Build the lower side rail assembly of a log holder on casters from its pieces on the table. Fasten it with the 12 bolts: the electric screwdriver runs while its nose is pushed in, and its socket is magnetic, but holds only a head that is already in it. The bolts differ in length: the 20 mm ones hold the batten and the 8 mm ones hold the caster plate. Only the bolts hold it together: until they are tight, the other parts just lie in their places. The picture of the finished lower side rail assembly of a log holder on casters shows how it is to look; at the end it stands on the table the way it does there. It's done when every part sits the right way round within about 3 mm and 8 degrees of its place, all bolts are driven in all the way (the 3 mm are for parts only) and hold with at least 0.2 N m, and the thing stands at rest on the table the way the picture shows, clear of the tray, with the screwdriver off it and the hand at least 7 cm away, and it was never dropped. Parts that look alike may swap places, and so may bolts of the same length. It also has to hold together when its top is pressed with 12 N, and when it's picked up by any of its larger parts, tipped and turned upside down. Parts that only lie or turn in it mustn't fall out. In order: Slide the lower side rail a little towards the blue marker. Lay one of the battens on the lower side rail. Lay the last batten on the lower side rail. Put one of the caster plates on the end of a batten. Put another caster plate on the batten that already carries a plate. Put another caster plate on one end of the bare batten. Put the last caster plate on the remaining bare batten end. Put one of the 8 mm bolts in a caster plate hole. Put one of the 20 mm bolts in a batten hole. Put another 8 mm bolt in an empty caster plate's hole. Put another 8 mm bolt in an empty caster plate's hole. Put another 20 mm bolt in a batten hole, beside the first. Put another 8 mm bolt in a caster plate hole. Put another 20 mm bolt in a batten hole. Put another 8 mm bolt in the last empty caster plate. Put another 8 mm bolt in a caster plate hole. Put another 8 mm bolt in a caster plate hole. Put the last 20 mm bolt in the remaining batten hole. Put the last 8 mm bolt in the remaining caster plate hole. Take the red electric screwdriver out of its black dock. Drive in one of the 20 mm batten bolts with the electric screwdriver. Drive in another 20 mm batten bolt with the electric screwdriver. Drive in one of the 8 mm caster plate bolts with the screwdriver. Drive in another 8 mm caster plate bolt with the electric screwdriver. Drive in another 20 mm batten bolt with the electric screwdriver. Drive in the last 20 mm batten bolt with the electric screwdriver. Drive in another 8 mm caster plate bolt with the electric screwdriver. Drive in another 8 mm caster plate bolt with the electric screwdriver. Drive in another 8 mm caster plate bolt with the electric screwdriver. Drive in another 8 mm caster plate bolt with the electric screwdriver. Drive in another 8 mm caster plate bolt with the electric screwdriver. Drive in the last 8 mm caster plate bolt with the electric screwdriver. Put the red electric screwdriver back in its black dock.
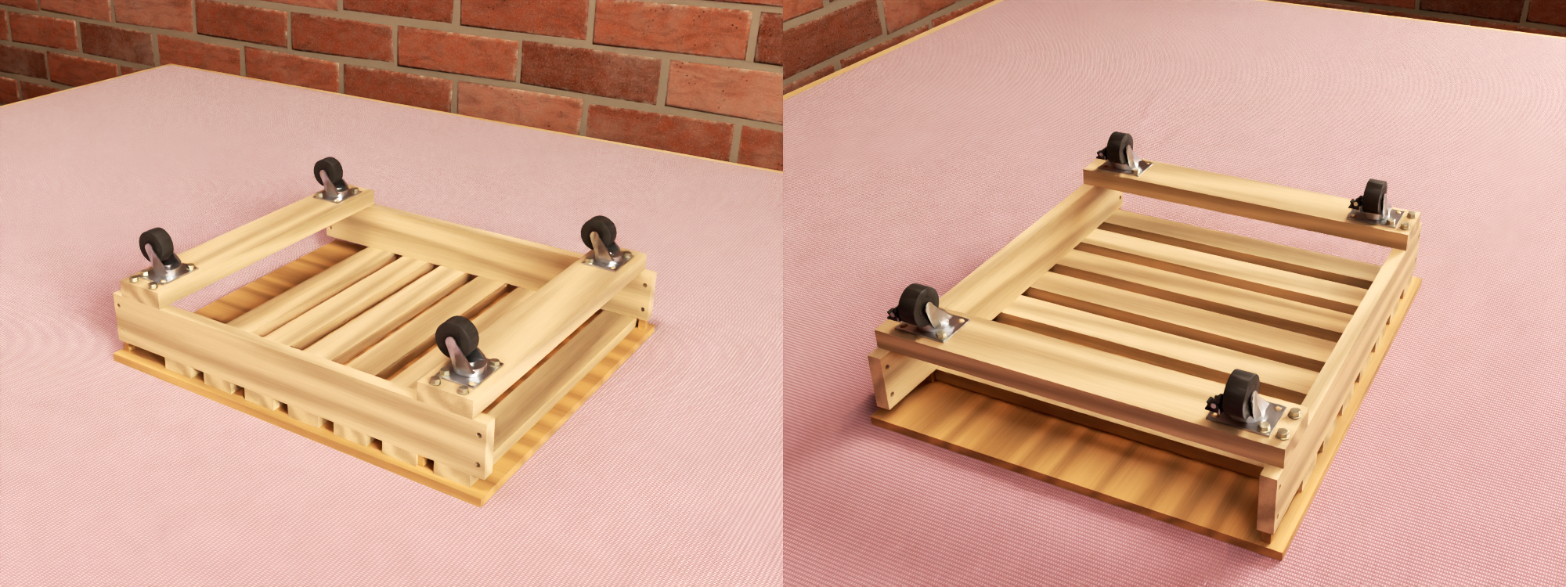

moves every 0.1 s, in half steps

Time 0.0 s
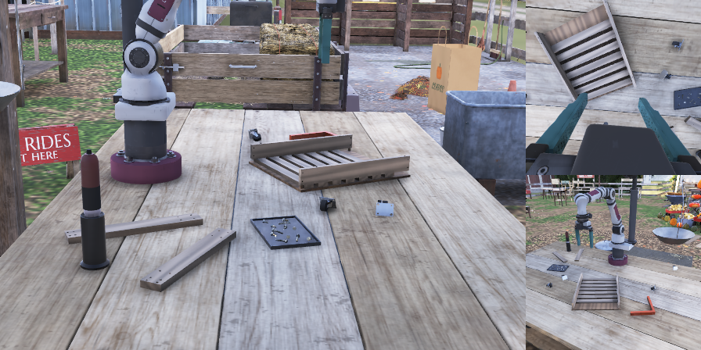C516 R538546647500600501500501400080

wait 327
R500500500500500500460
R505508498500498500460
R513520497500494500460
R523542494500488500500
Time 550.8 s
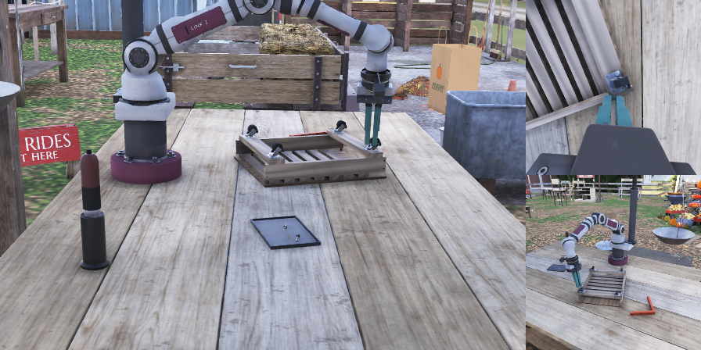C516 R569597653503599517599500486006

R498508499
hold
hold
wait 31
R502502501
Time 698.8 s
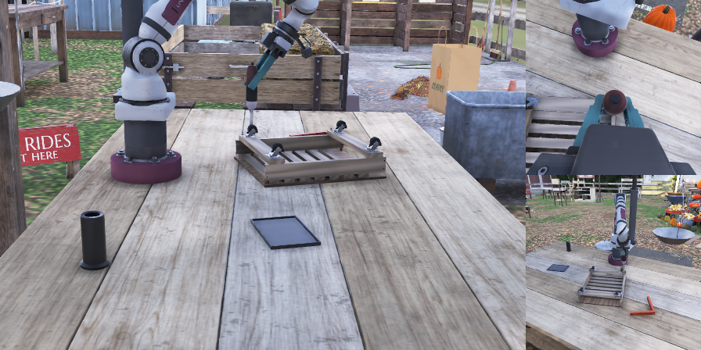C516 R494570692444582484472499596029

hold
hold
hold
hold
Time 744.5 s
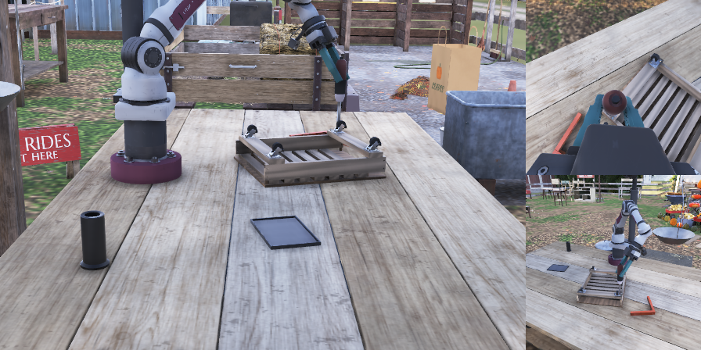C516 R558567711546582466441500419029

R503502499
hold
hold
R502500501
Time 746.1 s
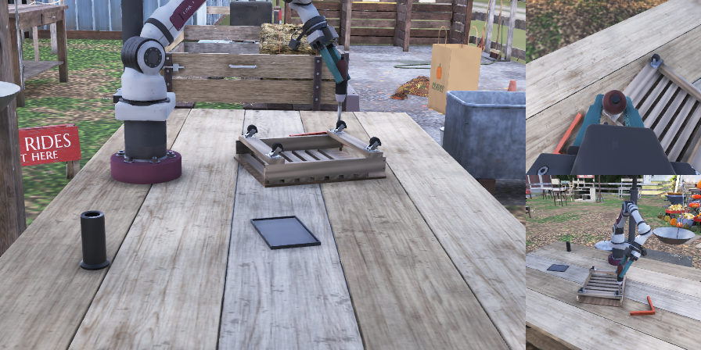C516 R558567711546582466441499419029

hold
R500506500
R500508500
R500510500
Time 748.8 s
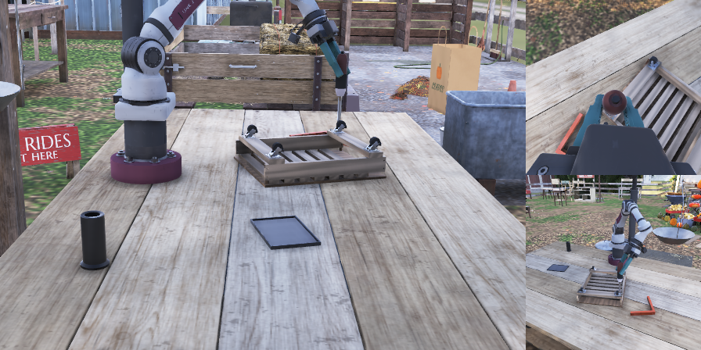C516 R558563711546582466441500419029

R500498500
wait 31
R500500500
R500508500
R499514497
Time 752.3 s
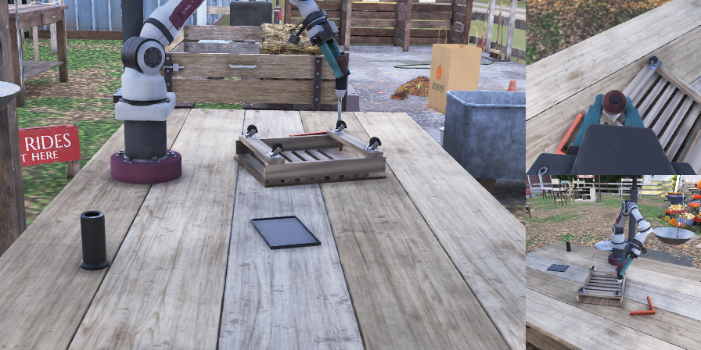C516 R558564711546582466441500419029

R499514497
R500514500
R498512499
R500508500
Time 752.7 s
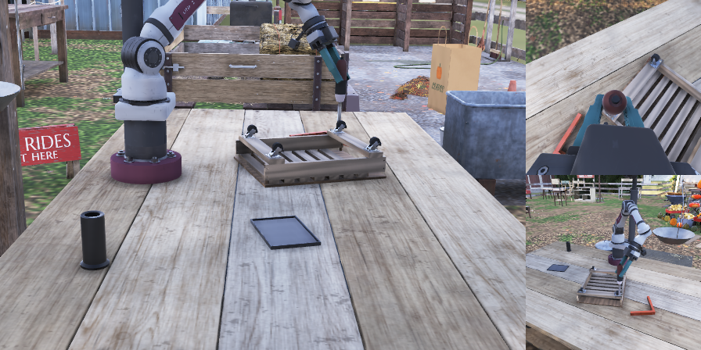C516 R558567710547582467441500419029

hold
hold
R502504501
hold
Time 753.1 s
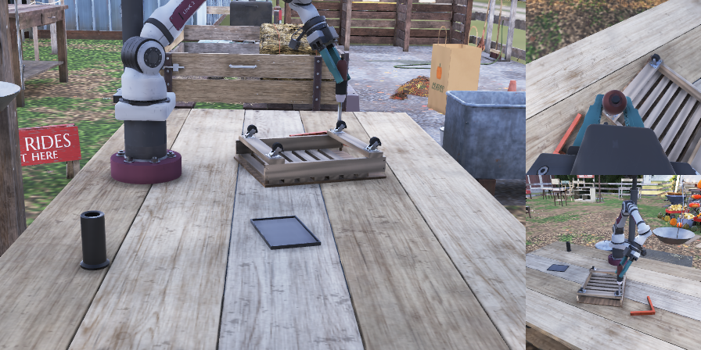C516 R558567710546582466441500419029

R500506500
R500506500
R500506500
hold
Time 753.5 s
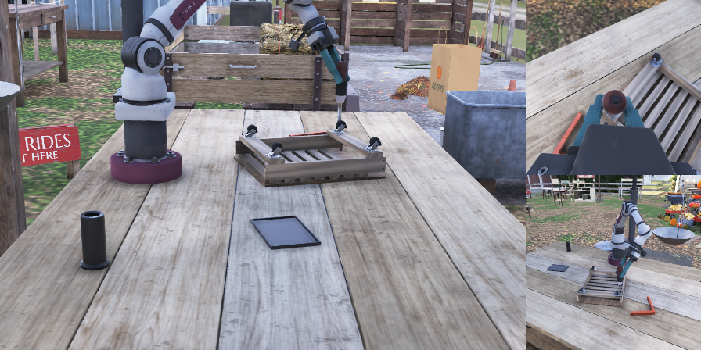C516 R558568711546582466441500419029

hold
R500506500
R500508500
R500510500
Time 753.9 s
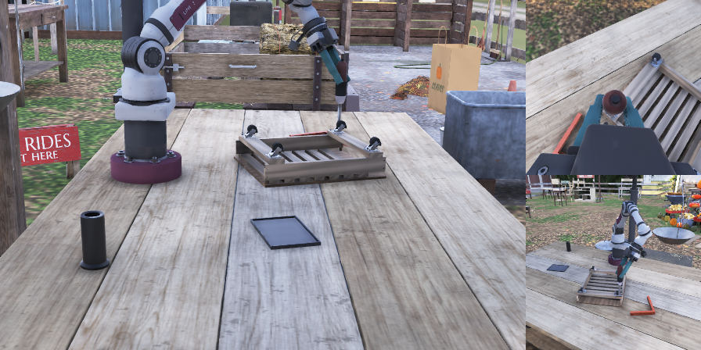C516 R558568711546582466441500419029

hold
hold
hold
hold
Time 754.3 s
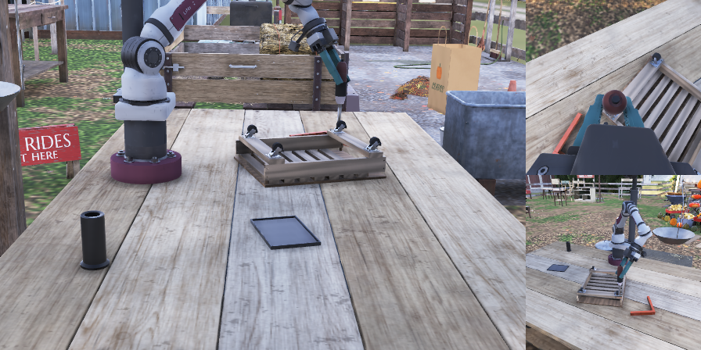C516 R558569711547582466441500419029

hold
hold
R501508498
R500510500
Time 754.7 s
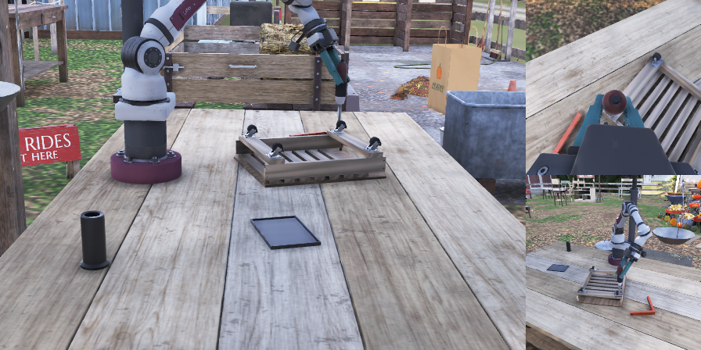C516 R558569711546582466441500419029

hold
hold
R500510500
hold
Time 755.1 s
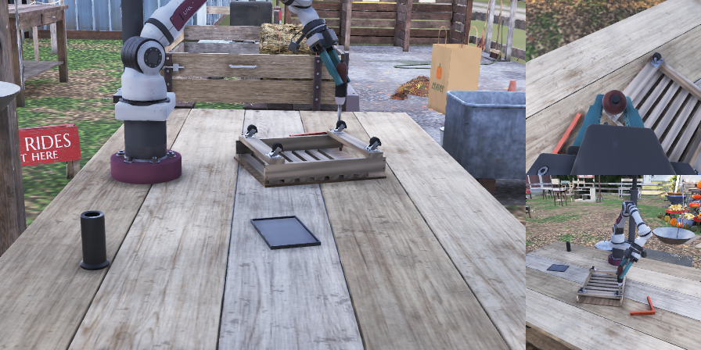C516 R558569711547582466441500419029

hold
hold
hold
R501510498
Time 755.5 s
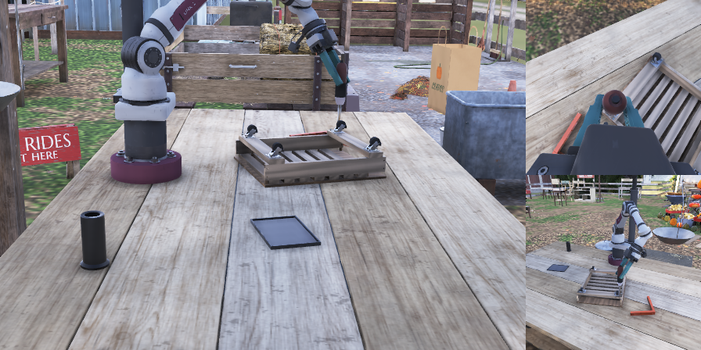C516 R558569711547581466441499419029

hold
hold
R500510500
hold
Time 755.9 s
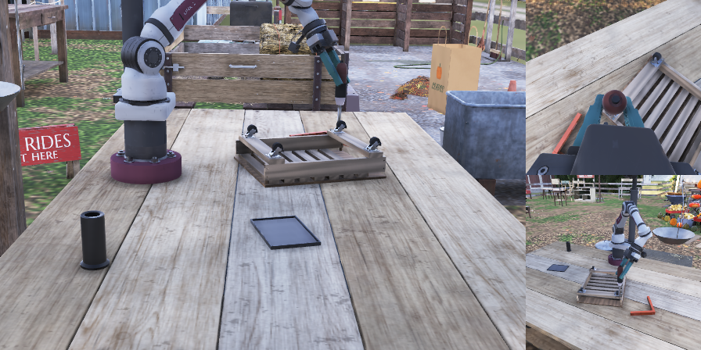C516 R558569711547582466441500419029

hold
hold
hold
hold
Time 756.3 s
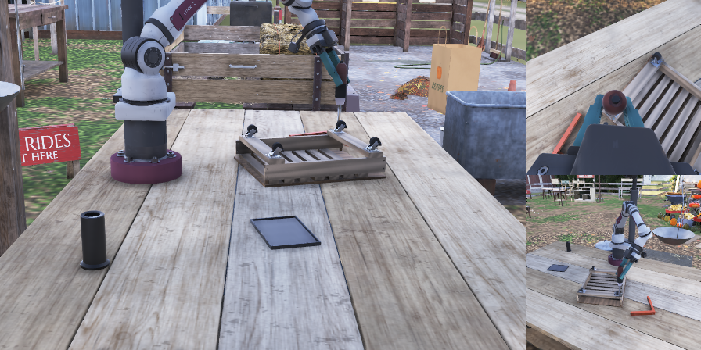C516 R558569711547582466441500419029

hold
hold
hold
hold
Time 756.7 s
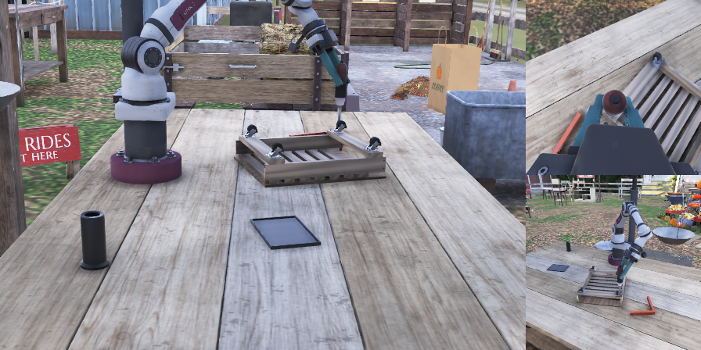C516 R558569711547582466441500419029

hold
hold
hold
hold
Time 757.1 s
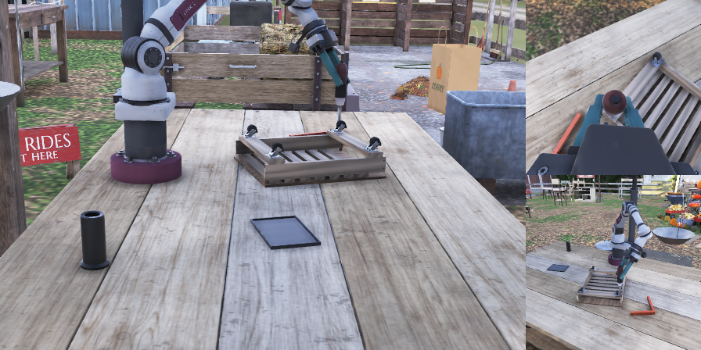C516 R558569711547582466441500419029

hold
hold
hold
hold
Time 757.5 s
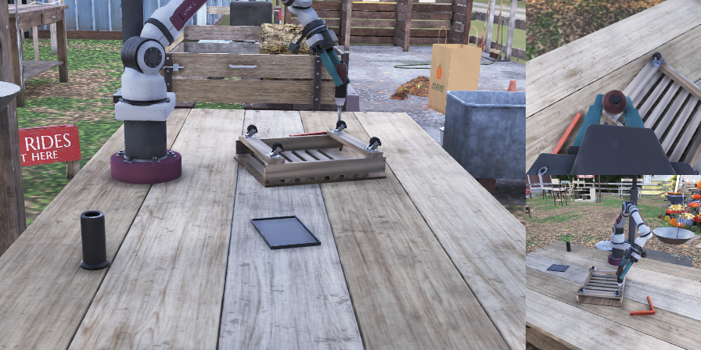C516 R558569711547582466441500419029

hold
hold
hold
hold
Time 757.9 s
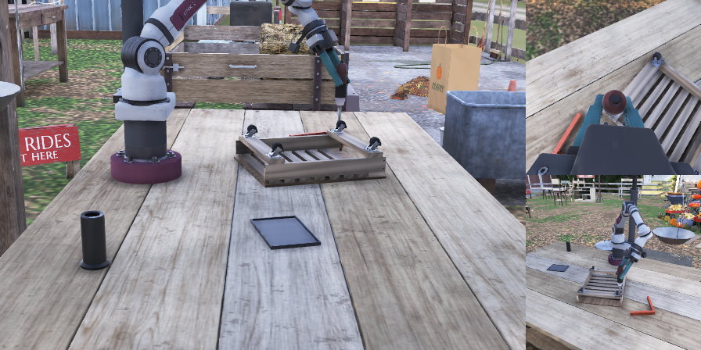C516 R558569711547582466441500419029

R500506500
R495476496504500495500
R488436492509500491500
R489430486506504492500
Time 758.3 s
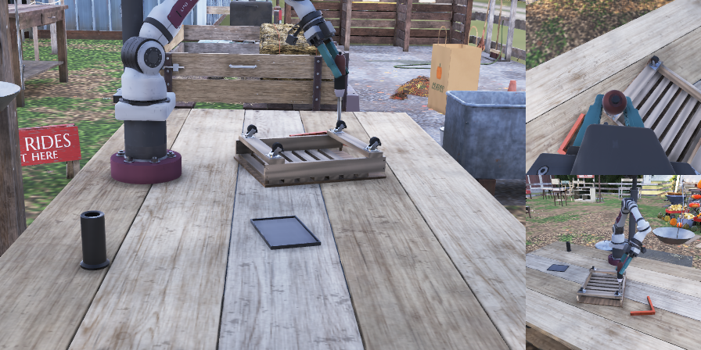C516 R556561710550581469442505419029

R492460480500510500500
R495492473496516505500
R495510469494520508500
R496518476495516506500
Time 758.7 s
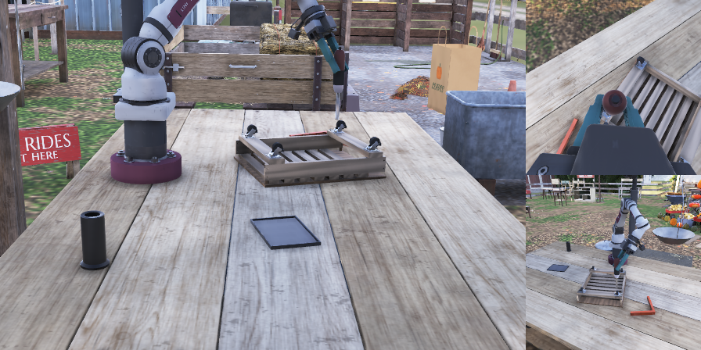C516 R555560705544582462434501425029

R499520488
R499514497
R498504499500502500500
R500500500
